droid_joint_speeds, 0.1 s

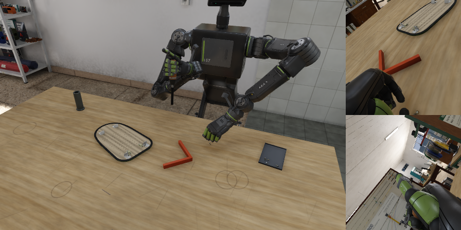R joints 30 14 -52 134 115 83 -39, 461 -99 375, 90 32 31, 29 -95 14, 0, tips 66 95 80, 21 32 67, 6 29 60, -11 27 59, -29 44 73. L joints 110 32 -145 109 34 -8 87, 452 90 40, -12 -17 -98, -76 65 -2, 3, tips 17 -34 106, 18 -60 108, 7 -44 74, -10 -40 66, -21 -39 59. Torso joints 365. Base. Camera 1330 255 728, -78 -32 -54, -38 93 0

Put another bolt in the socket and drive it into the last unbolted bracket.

[-0.02, 0.11, 0.15, 0.00, 0.10, 0.03, -0.06, 1.00, 0.000, 0.000, 0.000, 0.000, 0.000, 0.000, 0.000, 0.000, 0.000, 0.000, 0.000, 0.000, 0.000, 0.000, 0.000, -0.10, -0.04, 0.06, 0.01, -0.01, -0.31, 0.05, 0.98, 0.000, 0.000, 0.000, 0.000, 0.000, 0.000, 0.000, 0.000, 0.000, 0.000, 0.000, 0.000, 0.000, 0.000, 0.000, 0.000, 0.000, 0.000, 0.00]
